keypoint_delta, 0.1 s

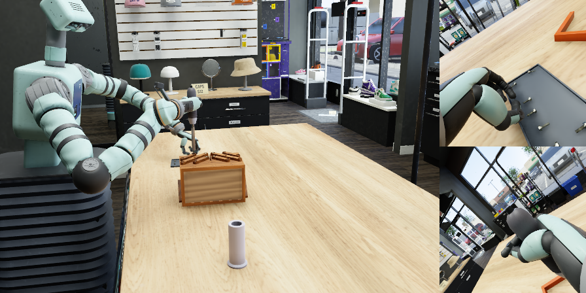R -101 226 1409, -7 0 100, 100 1 7, 0, tips 11 46 98, 17 25 96, 5 35 64. L -138 522 1738, 1 94 -34, -100 0 -4, 0, tips 15 -30 91, 16 -49 91, 5 -37 62. Base. Camera 543, -1 27 96, 100 3 0

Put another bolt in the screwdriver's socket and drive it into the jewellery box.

R500502500501501501501501501t509512494i501493495m500500497 Lt500500500i500500500m500501500 B500500500
